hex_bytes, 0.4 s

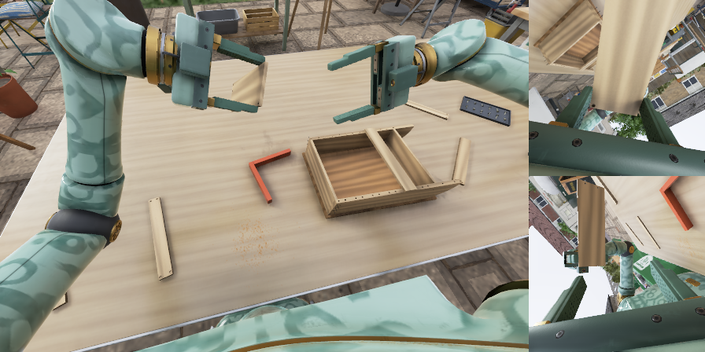R 140 219 326, -94 25 -21, 31 90 -31, 90. L -19 187 306, 90 39 18, 16 -70 69, 66. Base. Head -12 57. Camera 459, 0 84 55, 100 0 0

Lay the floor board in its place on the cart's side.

8A480F6F39B36C4D8E2F65648F99676656775FC7C9800800800800800
